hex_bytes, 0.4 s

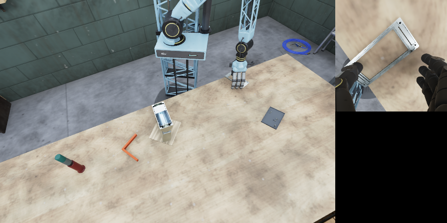R 425 942 909, 0 100 -9, -6 -9 -99, 130, tips 0 -78 176, 30 75 178, 0 76 178, -30 76 178. Base. Camera 970, -8 82 56, 100 10 0

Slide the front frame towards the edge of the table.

7FA74D7F67FA7F08D4244800800800800800800800800800800800800800800800
